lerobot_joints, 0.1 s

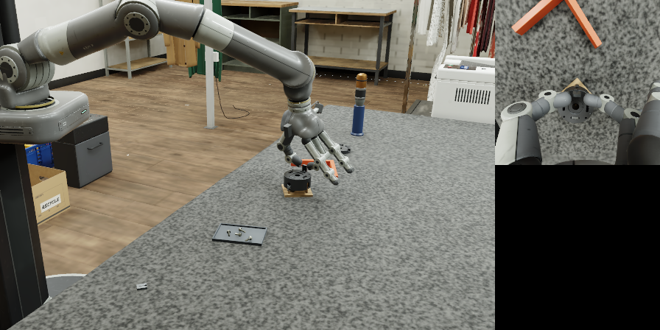R joints 15 63 29 60 -37 65 26, 809 41 827, 12 17 -98, 82 -58 0, 20, tips 0 -23 158, 30 124 157, 0 20 160, -30 119 162. Torso joints 705. Base. Camera 798 -1291 1339, -10 93 -36, 99 11 0
{"j1.pos": 14.7, "j2.pos": 62.7, "j3.pos": 29.3, "j4.pos": 59.5, "j5.pos": -37.0, "j6.pos": 65.4, "j7.pos": 25.9, "grip.pos": 13, "thumb_x.pos": 0.0, "thumb_y.pos": -22.6, "thumb_z.pos": 157.7, "index_x.pos": 30.3, "index_y.pos": 124.2, "index_z.pos": 157.4, "middle_x.pos": 0.0, "middle_y.pos": 20.4, "middle_z.pos": 160.0, "ring_x.pos": -30.3, "ring_y.pos": 119.5, "ring_z.pos": 161.5, "t1.pos": 705.4, "forward.pos": 0.0, "left.pos": 0.0, "turn_left.pos": 0.0}

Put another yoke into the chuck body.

{"j1.pos": 25.9, "j2.pos": 62.5, "j3.pos": 38.9, "j4.pos": 69.9, "j5.pos": -30.3, "j6.pos": 50.4, "j7.pos": 24.6, "grip.pos": 13, "thumb_x.pos": 0.0, "thumb_y.pos": -21.7, "thumb_z.pos": 157.8, "index_x.pos": 30.3, "index_y.pos": 124.1, "index_z.pos": 157.6, "middle_x.pos": 0.0, "middle_y.pos": 20.5, "middle_z.pos": 159.9, "ring_x.pos": -30.3, "ring_y.pos": 122.6, "ring_z.pos": 158.5, "t1.pos": 706.0, "forward.pos": 0.0, "left.pos": 0.0, "turn_left.pos": 0.0}
